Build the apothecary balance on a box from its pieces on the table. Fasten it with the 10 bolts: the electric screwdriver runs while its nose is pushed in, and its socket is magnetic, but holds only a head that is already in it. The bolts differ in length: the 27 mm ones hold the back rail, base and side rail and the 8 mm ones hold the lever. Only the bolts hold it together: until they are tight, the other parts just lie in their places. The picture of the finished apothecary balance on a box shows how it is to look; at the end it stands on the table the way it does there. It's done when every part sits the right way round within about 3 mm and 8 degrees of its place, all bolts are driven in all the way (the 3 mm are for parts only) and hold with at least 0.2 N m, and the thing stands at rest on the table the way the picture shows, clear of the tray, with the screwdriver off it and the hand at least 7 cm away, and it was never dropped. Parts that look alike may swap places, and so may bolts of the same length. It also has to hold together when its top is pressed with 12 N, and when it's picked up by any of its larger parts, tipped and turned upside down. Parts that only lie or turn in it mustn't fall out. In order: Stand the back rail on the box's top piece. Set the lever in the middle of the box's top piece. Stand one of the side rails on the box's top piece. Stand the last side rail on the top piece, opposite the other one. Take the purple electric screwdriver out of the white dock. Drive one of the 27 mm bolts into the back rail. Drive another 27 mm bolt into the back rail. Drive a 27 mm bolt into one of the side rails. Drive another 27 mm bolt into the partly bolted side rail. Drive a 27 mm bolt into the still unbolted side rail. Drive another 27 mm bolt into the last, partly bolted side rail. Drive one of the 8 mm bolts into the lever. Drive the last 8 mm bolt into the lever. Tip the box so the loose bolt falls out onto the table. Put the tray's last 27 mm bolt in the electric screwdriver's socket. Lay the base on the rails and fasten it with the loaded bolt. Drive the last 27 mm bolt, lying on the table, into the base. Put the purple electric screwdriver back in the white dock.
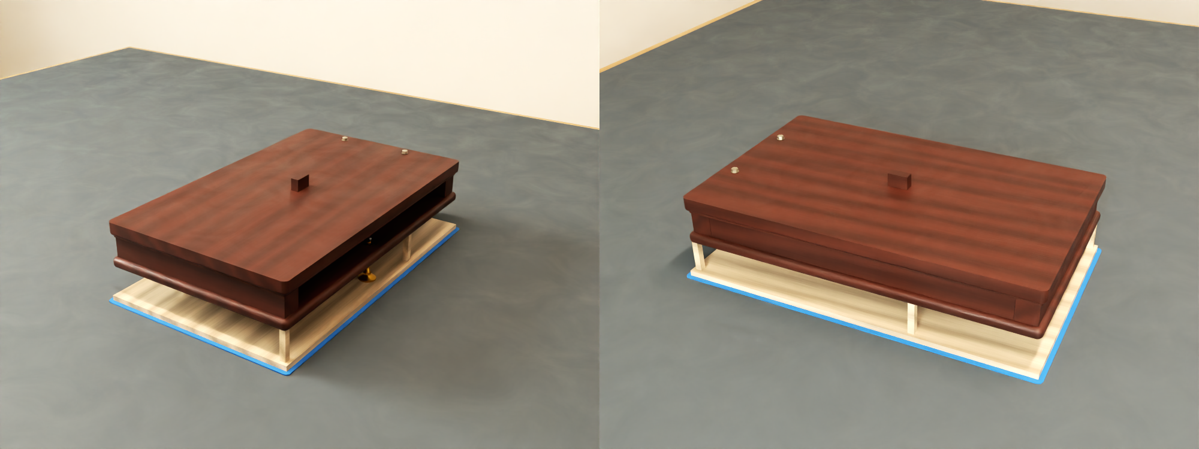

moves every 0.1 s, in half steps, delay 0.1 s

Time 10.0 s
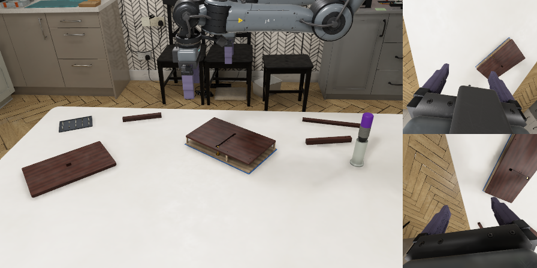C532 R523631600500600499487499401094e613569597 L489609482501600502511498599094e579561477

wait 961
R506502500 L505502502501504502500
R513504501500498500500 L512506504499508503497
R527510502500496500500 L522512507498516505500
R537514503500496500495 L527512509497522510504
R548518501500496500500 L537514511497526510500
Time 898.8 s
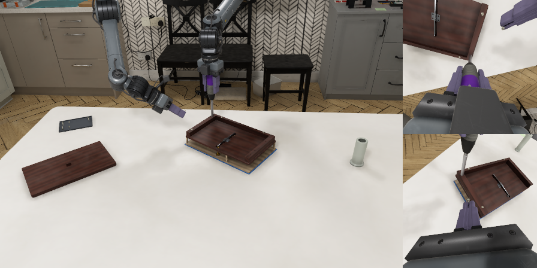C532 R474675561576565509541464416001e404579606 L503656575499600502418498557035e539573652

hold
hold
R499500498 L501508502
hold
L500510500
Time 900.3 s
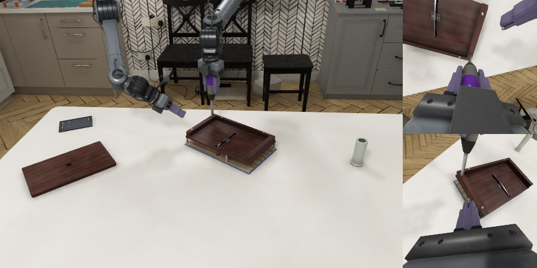C532 R474675561576565509541464416001e404579606 L503656575499600502417498556035e540573652

hold
hold
hold
hold
hold
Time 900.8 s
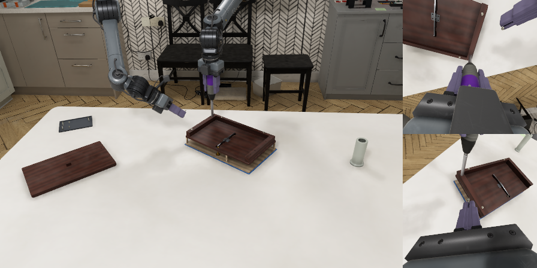C532 R474675561576565509541464416001e404579606 L504656575499600503417497556035e539572652

hold
hold
hold
L501508502
L500504500
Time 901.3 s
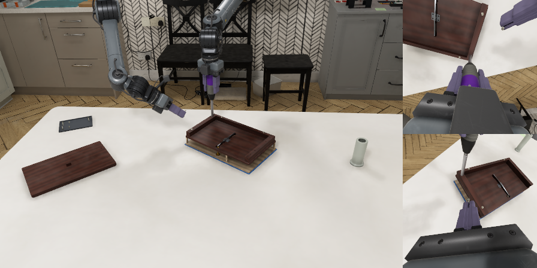C532 R474675561576565509541464416001e404579606 L503656575499600502417498556035e539573652

L499500498
L497490497
L496482495
L495474493
L496468495
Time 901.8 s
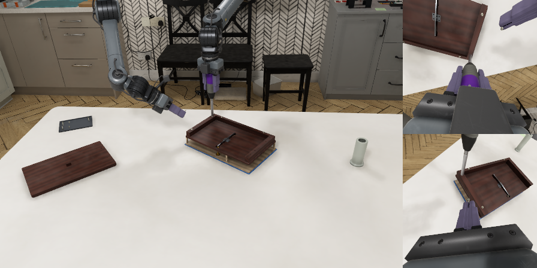C532 R474675561576565509541464416001e404579606 L503654575499600502417498556035e541573652

L497476497
L499484496
hold
hold
L500498500
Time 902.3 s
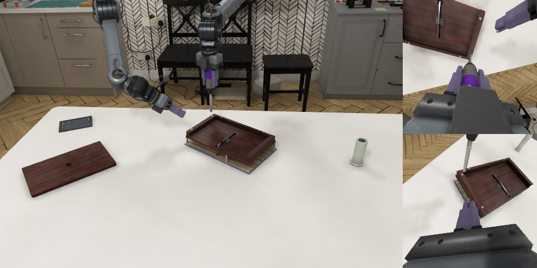C532 R474675561576565509541464416001e404579606 L502648574499600502417498556035e543572651

hold
hold
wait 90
L500496500
L500492500498502501500
L496488501494504502500
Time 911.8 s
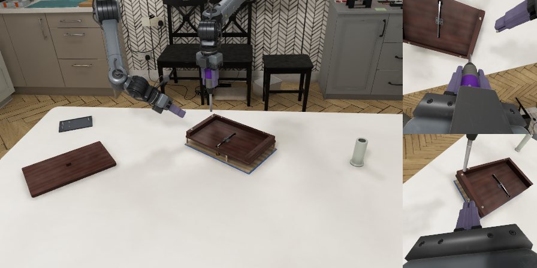C532 R474675561576565509541464416001e404579606 L502648574499600502417498556035e543572651

L491486505489506504500
L486486508482510505500
L479486512477516507500
L475486514473518508500
L472486515471518509500
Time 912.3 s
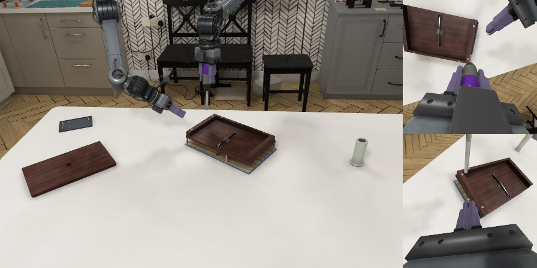C532 R474675561576565509541464416001e404579606 L499645576493599486424504564035e550569655

L472486515469518510500
L470486516469518510500
L470484516471518509500
L471484513471518509500
L472488511473516508500
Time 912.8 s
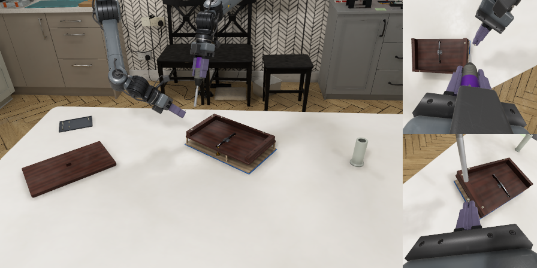C532 R474675561576565509541464416001e404579606 L490641580480590461435517574035e561563660

L477496507479514506500
L481502501484510504500
L489508494490506502500
L493510492494504502500
L496508495
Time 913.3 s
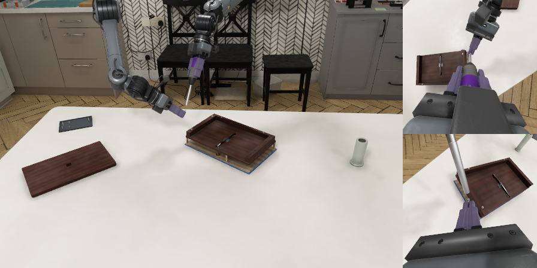C532 R474675561576565509541464416001e404579606 L485641581472582450442527577035e563561661

L499504498
hold
hold
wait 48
L502504499
L502512499
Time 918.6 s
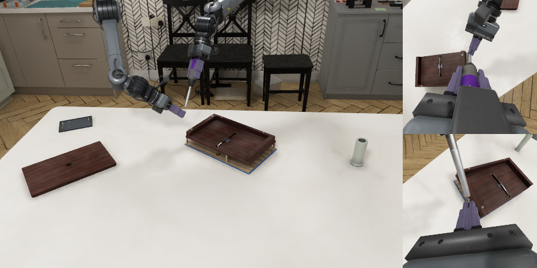C532 R474675561576565509541464416001e404579606 L485642580472582450442527577035e563561660

L502512499
L499506498
L499504496
hold
L499502498
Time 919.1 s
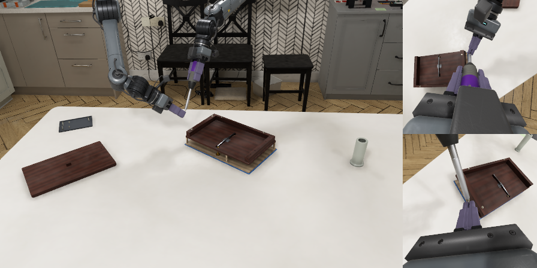C532 R474675561576565509541464416001e404579606 L485645580472582450442527577035e562562659

L497504499
L497502497
R501496502 L496500495
L500500494
L503502497
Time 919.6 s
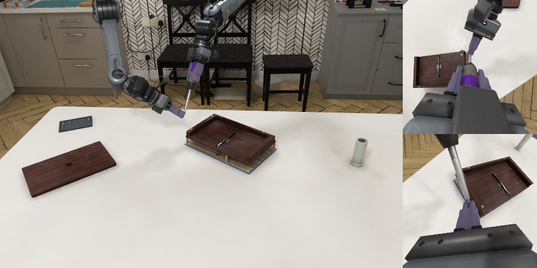C532 R474675561575565509541464416001e404579606 L484646579472582450442527577035e562563659

L503504497
L501504497
L499504498
hold
hold
